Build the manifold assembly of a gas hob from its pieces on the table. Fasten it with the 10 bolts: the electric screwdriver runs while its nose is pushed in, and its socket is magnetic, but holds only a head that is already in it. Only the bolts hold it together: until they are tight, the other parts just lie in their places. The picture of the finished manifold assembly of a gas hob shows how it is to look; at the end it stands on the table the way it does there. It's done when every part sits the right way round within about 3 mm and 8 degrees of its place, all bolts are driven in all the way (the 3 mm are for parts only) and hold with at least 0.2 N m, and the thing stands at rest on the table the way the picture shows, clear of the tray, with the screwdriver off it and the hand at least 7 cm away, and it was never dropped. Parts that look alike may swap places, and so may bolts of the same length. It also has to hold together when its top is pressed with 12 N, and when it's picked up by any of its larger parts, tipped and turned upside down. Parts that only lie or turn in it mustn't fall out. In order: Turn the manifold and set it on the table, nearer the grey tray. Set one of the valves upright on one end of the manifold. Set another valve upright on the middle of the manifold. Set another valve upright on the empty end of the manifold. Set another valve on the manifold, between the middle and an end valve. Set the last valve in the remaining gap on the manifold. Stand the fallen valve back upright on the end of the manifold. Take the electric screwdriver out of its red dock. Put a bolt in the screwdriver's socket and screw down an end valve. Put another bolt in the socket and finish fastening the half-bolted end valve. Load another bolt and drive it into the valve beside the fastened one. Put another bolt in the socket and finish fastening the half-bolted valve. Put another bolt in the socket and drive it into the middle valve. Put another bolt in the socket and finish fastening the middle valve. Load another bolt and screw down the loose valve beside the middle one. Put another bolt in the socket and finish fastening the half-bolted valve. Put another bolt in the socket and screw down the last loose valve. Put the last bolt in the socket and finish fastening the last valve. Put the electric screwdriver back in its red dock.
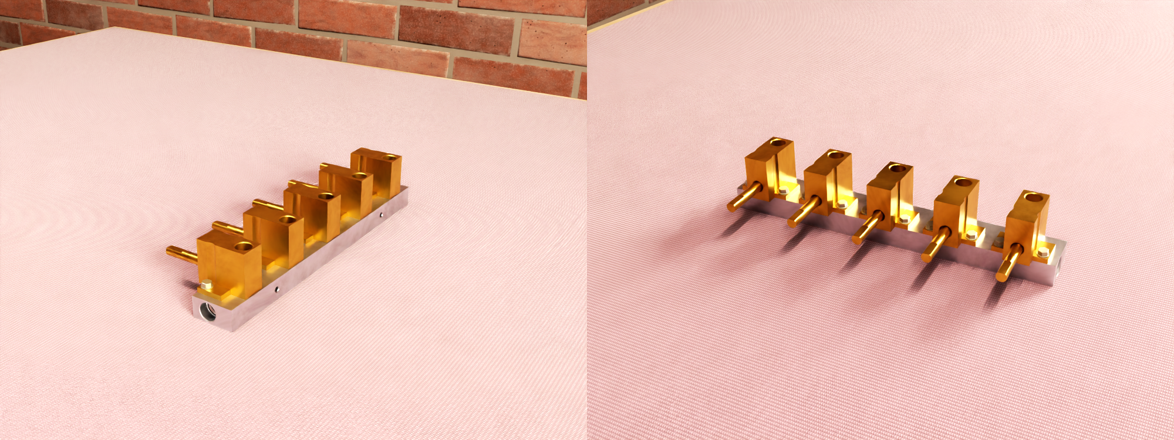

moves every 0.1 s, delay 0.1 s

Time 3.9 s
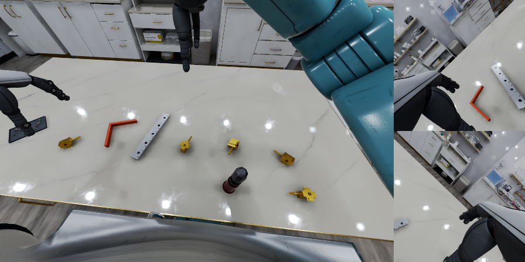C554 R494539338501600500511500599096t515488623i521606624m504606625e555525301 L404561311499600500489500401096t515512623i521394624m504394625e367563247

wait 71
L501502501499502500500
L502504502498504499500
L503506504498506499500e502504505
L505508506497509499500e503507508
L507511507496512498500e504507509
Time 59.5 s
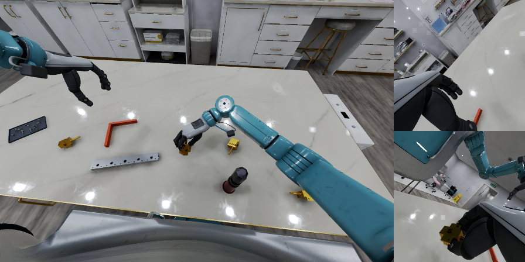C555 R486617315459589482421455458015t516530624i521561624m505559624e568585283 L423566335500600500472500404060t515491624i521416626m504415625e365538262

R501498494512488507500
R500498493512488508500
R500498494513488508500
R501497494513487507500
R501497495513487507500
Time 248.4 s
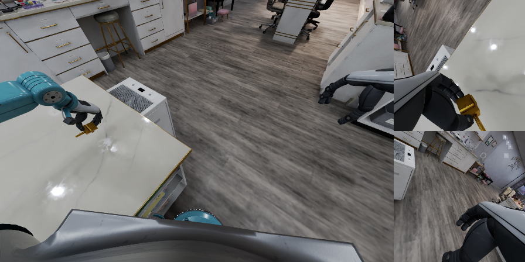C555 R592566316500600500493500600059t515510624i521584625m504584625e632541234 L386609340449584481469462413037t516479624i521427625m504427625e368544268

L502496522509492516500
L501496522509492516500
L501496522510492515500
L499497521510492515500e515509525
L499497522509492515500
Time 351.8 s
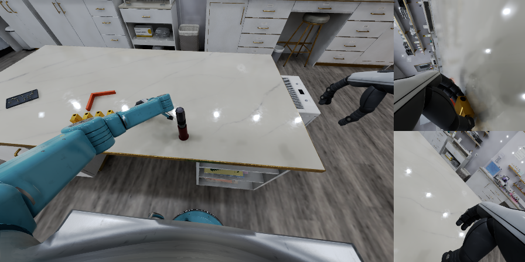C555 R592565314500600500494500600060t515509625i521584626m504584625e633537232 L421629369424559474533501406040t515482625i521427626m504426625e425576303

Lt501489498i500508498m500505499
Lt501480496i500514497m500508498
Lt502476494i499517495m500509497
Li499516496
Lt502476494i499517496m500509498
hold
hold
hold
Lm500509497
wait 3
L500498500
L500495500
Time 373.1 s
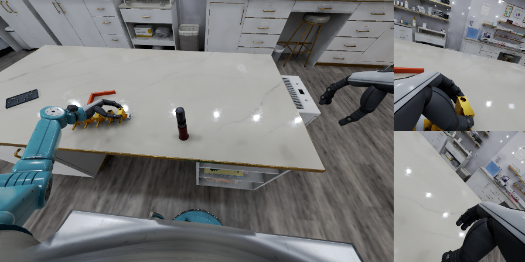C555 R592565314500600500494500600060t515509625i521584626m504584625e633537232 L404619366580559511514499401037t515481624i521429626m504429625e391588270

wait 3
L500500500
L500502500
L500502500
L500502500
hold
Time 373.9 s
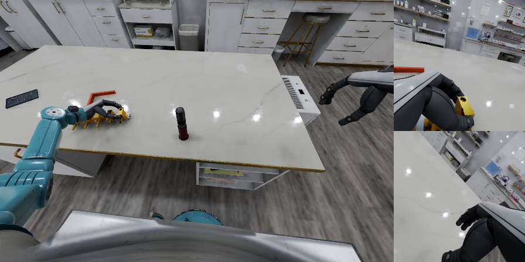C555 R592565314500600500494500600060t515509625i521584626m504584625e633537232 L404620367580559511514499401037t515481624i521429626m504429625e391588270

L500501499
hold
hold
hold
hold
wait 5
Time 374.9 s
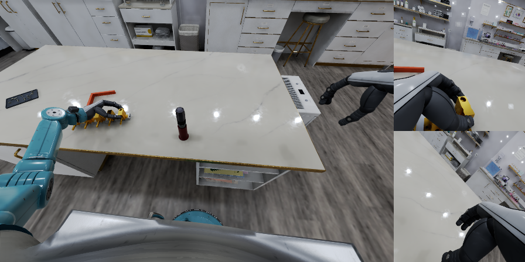C555 R592565314500600500494500600060t515509625i521584626m504584625e633537232 L404621366580559511514499401037t515481624i521429626m504428626e391588270

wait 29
Lt502475494
hold
hold
L501500500t501486498i500509498m500505499
Lt500499500i500501500m500501500
Lt500501500i500499500m500499500
Lt500501500i500498500m500498500
Lt500501500i500498500m500498500
Lt500502500i500498500m500498500
Lt501507500i500491500m500493500
Lt501505500i500493500
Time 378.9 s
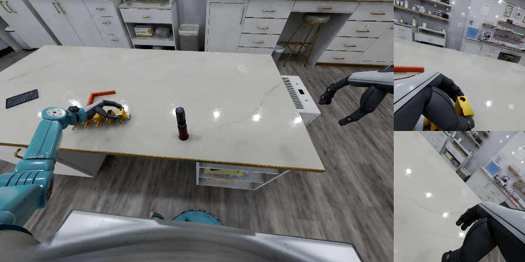C554 R592565314500600500494500600060t515509625i521584626m504584625e633537232 L404621366580559511514499401044t514484625i521425626m504425626e391588270

L499500500t501502500
hold
Lt500499500
L500500500
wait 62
R497501501500500501500 L499499500
R493503503499500504500 L498496499
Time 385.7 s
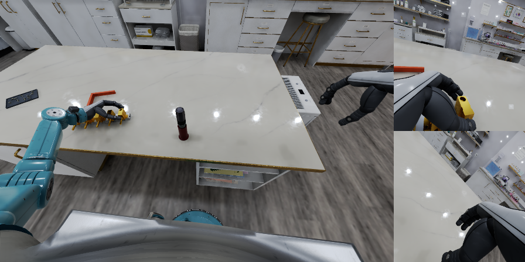C554 R592565315500600500494500600060t515509625i521584626m504584625e633537232 L404621366580559511514499401053t515487625i521419626m504419626e391588270

R484506507498499508500 L495491499
R474508511497498513500 L492487499
R465511515496497518500 L490481498500500502500
R460515519496497522500 L491477496501501503500
R458517519496497523500 L496472492501503507500t500503500i500497500m500497500
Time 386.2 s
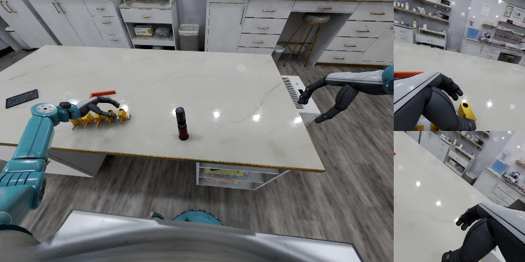C554 R576570321474596494489503599060t515509625i521584626m504584625e631543241 L400613365579561511514500401053t515487625i521419626m504419626e387585268

R457517516495497523500 L504469487501505511500
R457517516495497524500 L512465482501507516500t500503500
R457517518496497524500 L519462477501509519500
R456518520496497524500 L523460475501510521500
R455519520495497523500e481529523 L526461476501510522500
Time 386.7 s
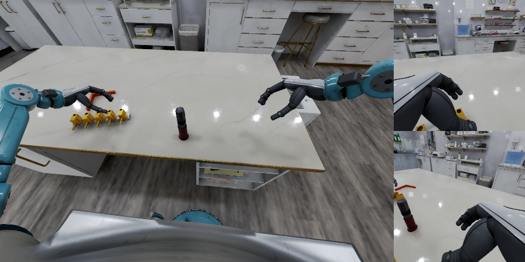C554 R551578330437576484481505598060t515509625i521584626m504584625e625556254 L406595355558581504500505400059t515490625i521416626m504416626e377576259

R454520519495498523500 L526461478501510522500
R452520518496498523500 L526459479501510522500
R452519519496497524500 L526459478501510522500
R453517520496497524500 L526461476501510522500
R453518520495498523500 L523465476501509520500
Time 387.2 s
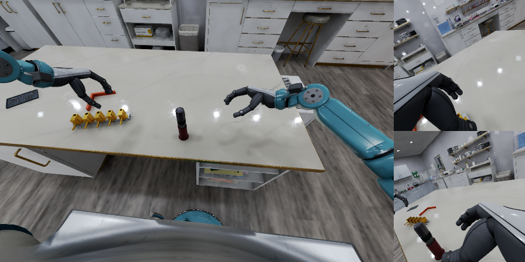C555 R526586340412541474473504596060t515509625i521584626m504584625e608576266 L418575343520598500481503402059t515490625i521416626m504416626e369559262

R451520519495498523500 L518471479501508517500
R453521517496498521500 L512479484501506512500
R459519515496498519500 L508487490501504508500
R470513511497498515500 L505494494500502504500
R480508506498499510500
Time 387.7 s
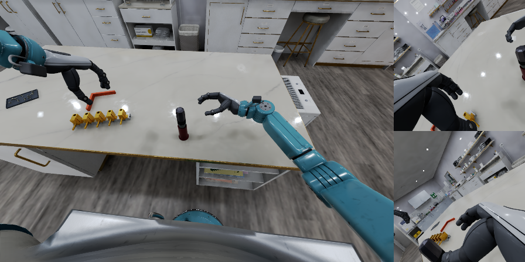C555 R504594349405504468468501595060t515509625i521584626m504584625e580591273 L423565335499600501472501404059t515490625i521416626m504416626e370553268

R490504503
R496501501500500501500
hold
hold
hold
hold
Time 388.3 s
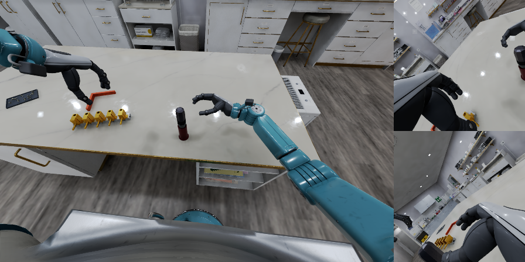C554 R501595350405501467467500595060t515509625i521584626m504584625e576591274 L423565335499600500472500404059t515490625i521416626m504416626e370553269

Rt507504501i500499499
Rt532520498i500498494m500500497
Rt551544484i501495487m500503495
Rt546564466i501499484m500501489
Rt517567458i501498486m500500489
Rt499545469i501502492
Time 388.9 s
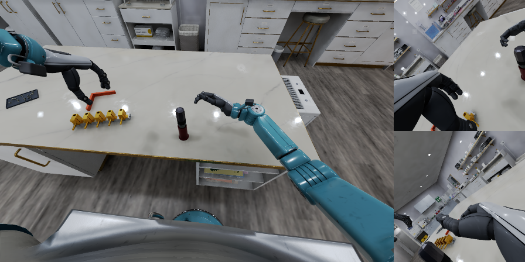C554 R501595350405501467467500595000t574572596i522579608m504584614e577591274 L423565335499600500472500404059t515490625i521416626m504416626e370553269

Rt493522484
Rt495508494
Rt496503499
hold
hold
hold
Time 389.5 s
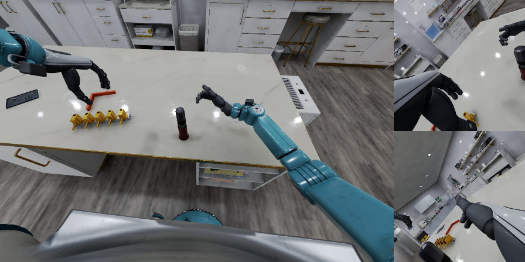C554 R501595350405501467467500595000t564595580i523581605m504584612e577591274 L423565335499600500472500404059t515490625i521416626m504416626e370553269

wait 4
R499500499
R496499497
R491498494
R484497489e503505494
R477497484
R474496482500500501500
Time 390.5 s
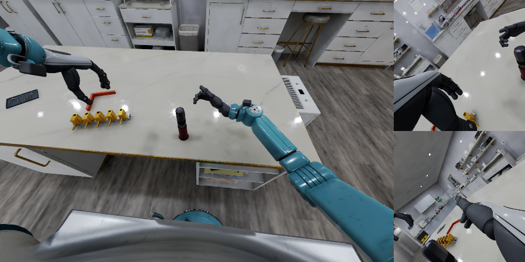C554 R496594346405501467467500595000t564596580i523581605m504584612e577593272 L423565335499600500472500404059t515490625i521416626m504416626e370553269

R472496483 L500499500
R471497483
R472496484
R474497484
R478498486e497501499
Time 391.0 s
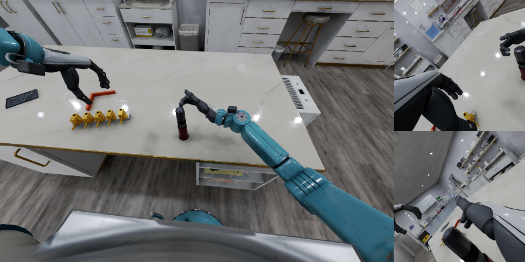C554 R481592337405500467467499595000t564596580i523581605m504584612e574596270 L423565335499600500472500404059t515490625i521416626m504416626e370553269

R484499488
R490499490
R493501490
R494500492
R496500494
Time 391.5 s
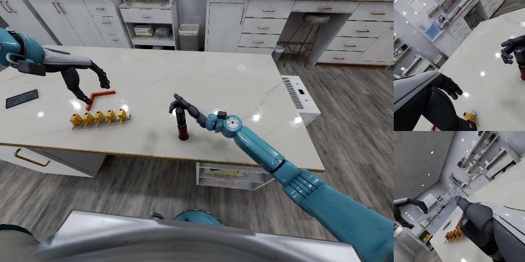C554 R474591331405500468468500595000t564596580i523581605m504584612e573597269 L423565335499600500472500404059t515490625i521416626m504416626e370553269

R498500497
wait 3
R500500500
hold
Ri499487493m500485492
hold
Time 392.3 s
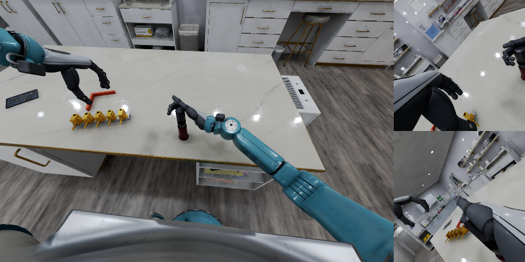C554 R473591330405500467467500595000t564596580i523577603m504580610e574597268 L423565335499600500472500404059t515490625i521416626m504416626e370553269

Ri500488492m501487491
Ri500490491m501489490
Ri500491491m500490490
Rm500491489
Ri500502503m500493489
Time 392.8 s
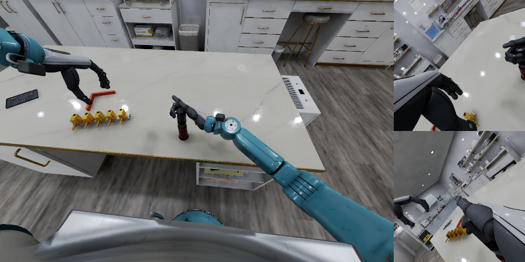C554 R473591330405500467467500595000t564596580i522560590m505560593e574597268 L423565335499600500472500404059t515490625i521416626m504416626e370553269

Rm500493489
Ri500499499m500499499
Rt499501500i500497497m500499498
Rt497502499i500496496m500498496
Rt496502499i500496495
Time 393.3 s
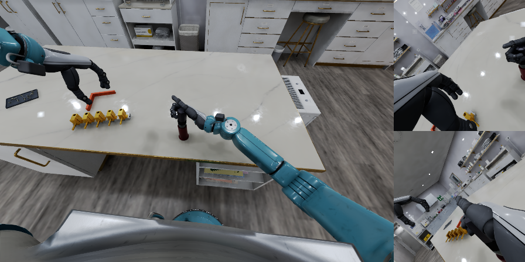C554 R473591330406500467467499594000t563596580i522560590m505556588e573597268 L423565335499600500472500404059t515490625i521416626m504416626e370553269

Ri500495494m500497493
Rt497501499i500496494m500497493
Ri500497494
Ri500497494m500497494
Ri500497494m500497494
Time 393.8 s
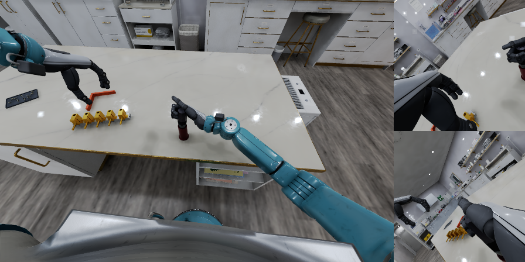C555 R473591330406500467467499594000t559598578i522555584m505553585e573597268 L423565335500600500472500404059t515490625i521416626m504416626e370553269

Ri500497494m500497493
Ri500497494
Ri500497494m500497493
Rt501500500
Rt503499501i500497494
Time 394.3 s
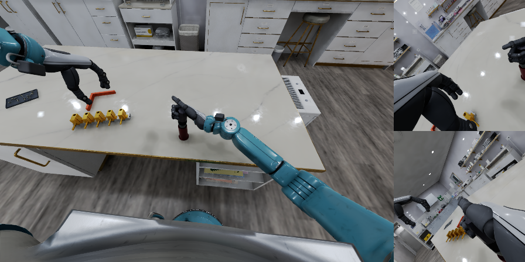C554 R473591330406500467467499594000t559598578i522551583m505549583e573597268 L423565335500600500472500404059t515490625i521416626m504416626e370553269

Rt505498501m500498493
Ri500498494m500498493
Ri500498493m500498493
Rm500498493
Ri500498493m500498492
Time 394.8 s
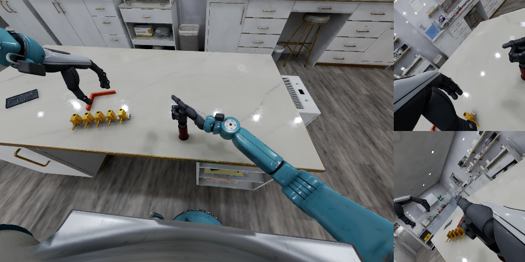C554 R473591330406500467467499594000t564596579i522549581m505547582e573597268 L423565335500600500472500404059t515490625i521416626m504416626e370553269

Ri500498493
hold
Ri500498493m500499492
Rm500499492
Rm500499492
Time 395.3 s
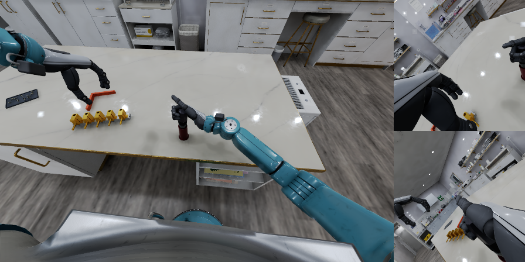C554 R473591330406500467467499594000t565596579i522546581m505545581e573597268 L423565335500600500472500404059t515490625i521416626m504416626e370553269

Ri500499493m500499492
Rm500499492
Ri501499492
Rm500499492
Ri500499492
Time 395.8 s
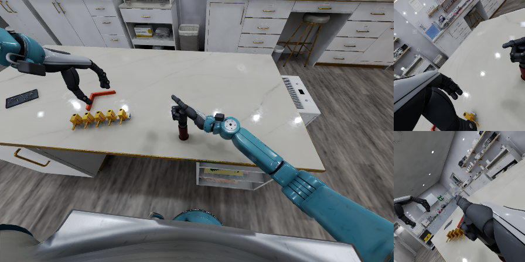C554 R473591330406500467467499594000t565595579i522545580m505544580e573597268 L423565335500600500472500404059t515490625i521416626m504416626e370553269

Rm500499492
Ri500499492
Rm500499491
hold
Ri501499492
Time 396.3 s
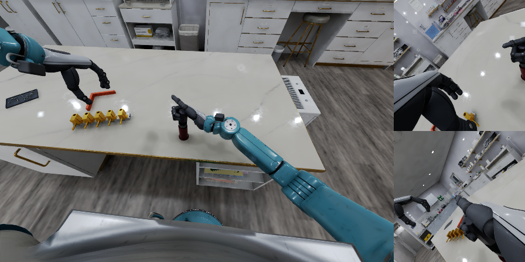C554 R472591330406499467467499594000t565595579i522544579m505543579e573597268 L423565335500600500472500404059t515490625i521416626m504416626e370553269

hold
hold
Ri500499492
Rm500500491
hold
